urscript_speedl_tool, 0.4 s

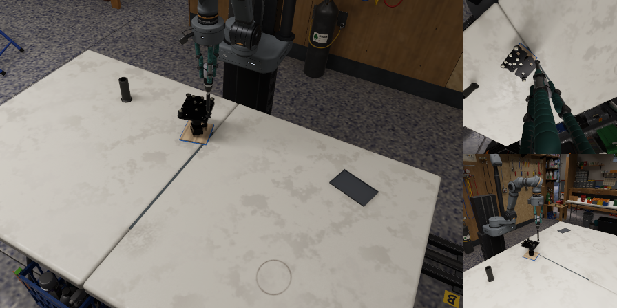R -47 782 1156, 1 100 0, 95 -1 -31, 32. Base. Camera 1098, 3 71 71, 100 -4 0

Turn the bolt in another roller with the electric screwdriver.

speedl(in_tool([-0.007, -0.008, 0.002, 0.00, 0.00, 0.00]), a=5)
rq_move(254)
set_base([0.000, 0.000, 0.000])
